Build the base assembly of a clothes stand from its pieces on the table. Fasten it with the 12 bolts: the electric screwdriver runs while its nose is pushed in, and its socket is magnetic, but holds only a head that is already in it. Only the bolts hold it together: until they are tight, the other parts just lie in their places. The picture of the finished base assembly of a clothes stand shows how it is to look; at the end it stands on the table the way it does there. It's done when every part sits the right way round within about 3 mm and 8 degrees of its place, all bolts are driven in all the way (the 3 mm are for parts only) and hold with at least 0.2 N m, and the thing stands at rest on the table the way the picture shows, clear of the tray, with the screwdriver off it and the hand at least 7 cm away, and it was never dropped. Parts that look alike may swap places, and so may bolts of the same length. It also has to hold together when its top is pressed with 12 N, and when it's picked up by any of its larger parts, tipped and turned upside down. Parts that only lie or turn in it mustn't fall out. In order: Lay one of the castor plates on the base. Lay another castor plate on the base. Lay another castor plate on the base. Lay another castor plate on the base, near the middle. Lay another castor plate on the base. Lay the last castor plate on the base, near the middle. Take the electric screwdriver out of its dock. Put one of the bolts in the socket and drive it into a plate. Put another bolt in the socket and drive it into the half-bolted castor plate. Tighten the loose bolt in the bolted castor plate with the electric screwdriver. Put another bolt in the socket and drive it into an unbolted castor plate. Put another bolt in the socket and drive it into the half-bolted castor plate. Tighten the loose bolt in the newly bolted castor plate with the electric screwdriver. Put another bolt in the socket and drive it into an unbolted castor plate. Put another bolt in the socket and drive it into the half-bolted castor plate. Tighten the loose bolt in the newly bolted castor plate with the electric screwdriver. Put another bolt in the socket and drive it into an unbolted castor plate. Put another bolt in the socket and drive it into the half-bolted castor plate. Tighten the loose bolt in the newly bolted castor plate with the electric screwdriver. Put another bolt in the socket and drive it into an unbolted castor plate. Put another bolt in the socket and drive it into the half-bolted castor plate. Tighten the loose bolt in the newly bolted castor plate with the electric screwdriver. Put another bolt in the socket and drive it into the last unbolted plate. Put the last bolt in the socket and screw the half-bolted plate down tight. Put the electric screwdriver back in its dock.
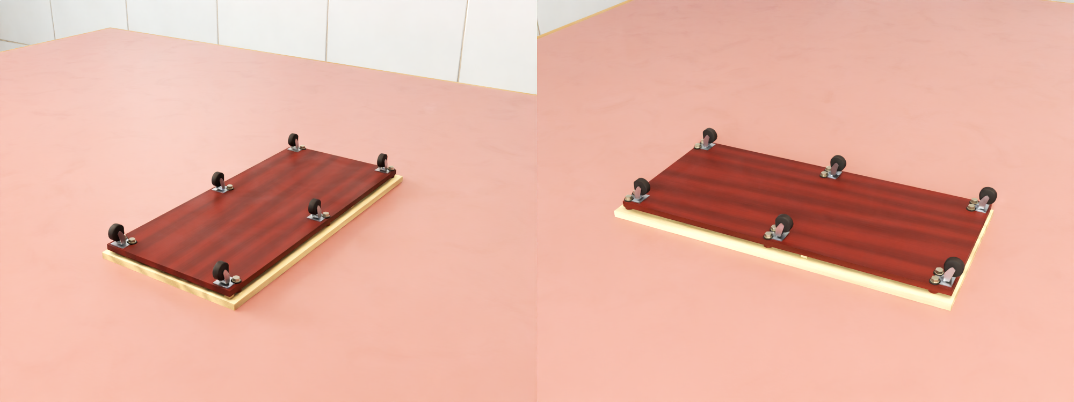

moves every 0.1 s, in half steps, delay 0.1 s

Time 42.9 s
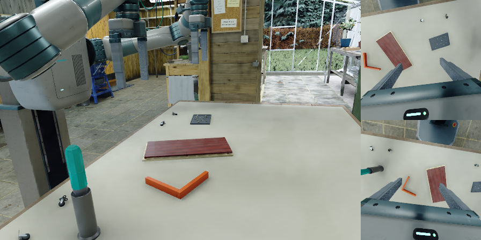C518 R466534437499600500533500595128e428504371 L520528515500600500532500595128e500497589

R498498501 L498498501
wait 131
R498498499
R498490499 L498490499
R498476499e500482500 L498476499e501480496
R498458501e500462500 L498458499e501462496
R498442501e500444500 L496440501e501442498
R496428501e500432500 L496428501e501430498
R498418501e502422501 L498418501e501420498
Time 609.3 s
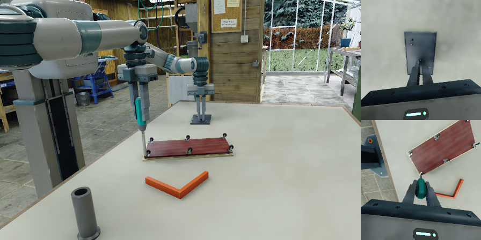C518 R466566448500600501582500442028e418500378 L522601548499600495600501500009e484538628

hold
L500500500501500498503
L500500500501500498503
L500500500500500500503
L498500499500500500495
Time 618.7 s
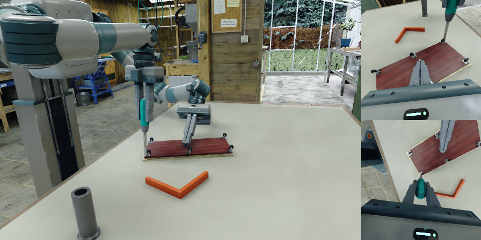C518 R468567450494600494581502442028e426501384 L502597464474560425405500533002e469570582

R493496496506500495500
R491494495506500493500
R492494493506500493500
R492492493506500493500
R491490495504500495500
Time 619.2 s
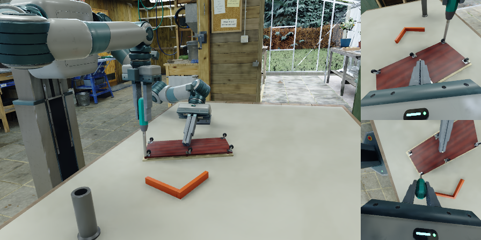C518 R467566449497600498581501442028e421501380 L502597464474560425405500533002e469570582

R490486499504500495500
R493486504
R493490508
R498496514
R500498515
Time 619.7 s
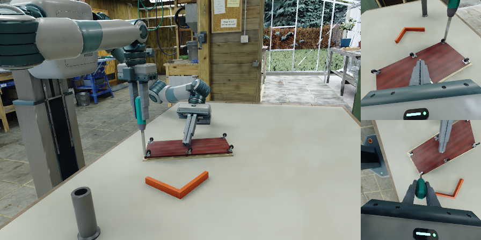C518 R466565449500600500581500442028e419500379 L502597464474561425405500532002e469570582

R500498513
R500500508
R500502506
R498502506
R499502504
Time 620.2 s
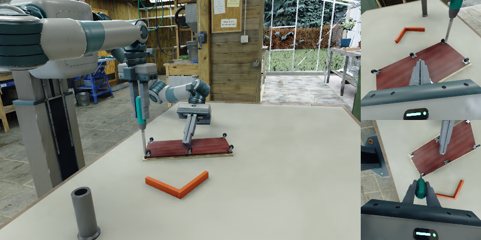C518 R466565451500600500581500442028e420501380 L502597464474560425405500533002e469570582

R498502501
R499504498
R501504498
R502506499
R504506499
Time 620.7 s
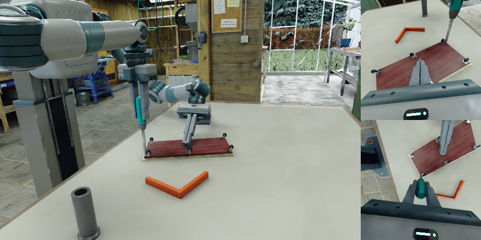C518 R466566451500600500582500442028e420501380 L502597464474560425405501532002e469570582

R502506501
R499506504
R496506501
R496508501
R496508499
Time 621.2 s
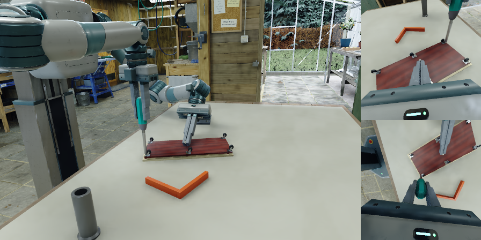C518 R466566451500600500581500442028e421501380 L502597464474560425405500532002e469570582

R499508498
R501506498
R500508500
hold
R499508502
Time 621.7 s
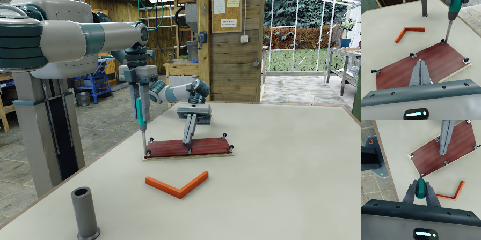C518 R466567451500600501581500442028e420502380 L502597464474560425405501532002e469570582

hold
hold
hold
hold
hold
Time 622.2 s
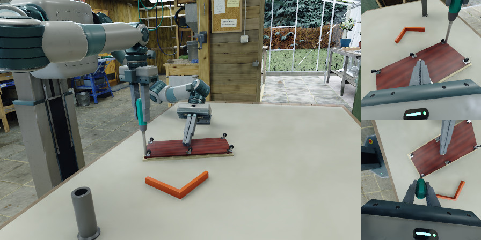C518 R466567451500600500581500442028e421502380 L502597464474560425405501532002e469570582

hold
hold
hold
hold
hold
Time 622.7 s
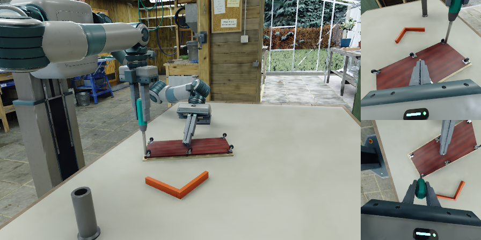C518 R466567451500600500582500442028e421502380 L502597464474560425405501532002e469570582

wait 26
R499502502
R498498501
R498494501
R498492501
R498490501
R498486501
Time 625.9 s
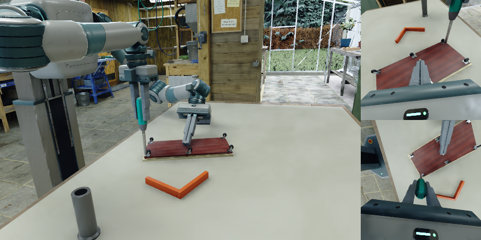C518 R466566451500600500581500442028e421502380 L502597464474560425405500532002e469570582

R497478503
R495472503
R495466503
R495460503
R497452503
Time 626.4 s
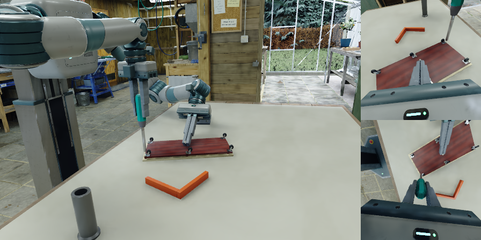C518 R466562451500600500581500442028e421499380 L502597464474560425405500533002e469570582

R497454503
R498464501
R499480502
hold
hold
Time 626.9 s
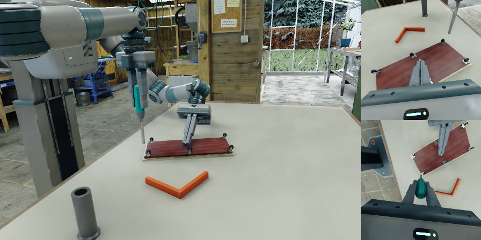C518 R465556451500600500581500442028e422496380 L502597464474560425405500533002e469570582

hold
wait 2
Le514488508
Le533472522
Le549458533
Le558448538
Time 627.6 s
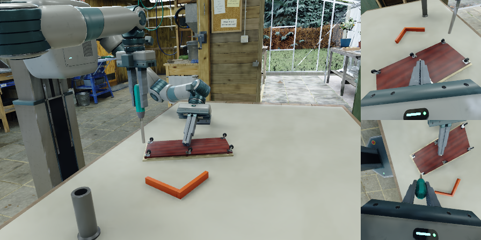C518 R466556452500600500581500442028e422496380 L502597464474560425405500532002e472567585

Le560442536
Le559438532
Le559436528
Le558434523
Le555432518
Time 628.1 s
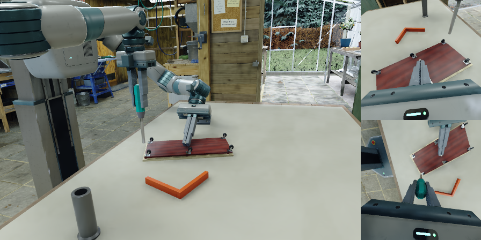C518 R465556452500600500581500442028e422496380 L502597464474560424405501532002e483555592

Le555430512
Le552428507
Le549428502
Le544432498
hold
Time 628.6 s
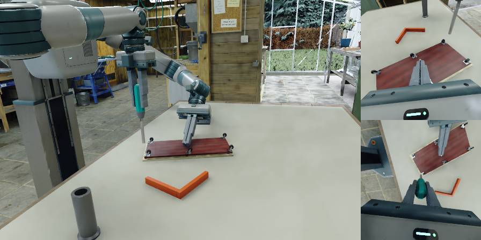C518 R466556452500600500581500442028e422496380 L502597464475560424405501532002e493542595

hold
hold
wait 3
L500512508504500499500
hold
hold
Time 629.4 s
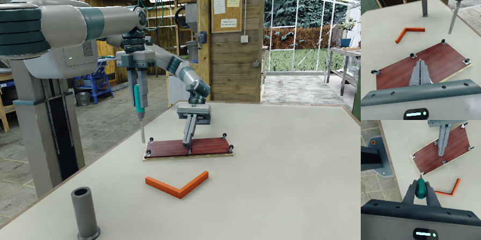C518 R465556451500600500581500442028e422496380 L502597464475560424405500532002e495539595

hold
hold
hold
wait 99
R509494505 L498500506
R526486512 L498486508
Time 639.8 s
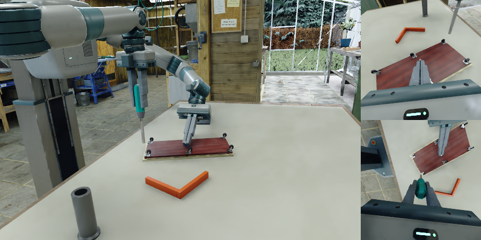C518 R465556451500600500581500442028e422496380 L502597464475560424405500532002e495538595

R552476521 L499466510500500500500
R578466533 L502444513493500502500
R595460540 L507440527476500510500
R605456547 L513452550453500518500
R609454547 L513470556441500522500
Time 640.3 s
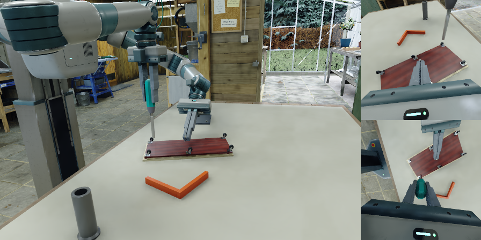C518 R478551456499600500581501442028e433493388 L502590467473556422405500532002e493539601

R614454546 L511482547442500521500
R605460539 L505490520456498514500
R590468533 L495496490472498509500
R564482523 L489498472
R537498515 L488500471
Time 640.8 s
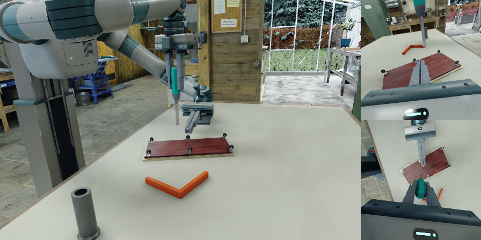C518 R499544464499600500581501442028e446488401 L504587472469527409405499532002e481555604

R517508507 L490500476
R505512504 L491500481
R499510502 L494498486
hold
hold
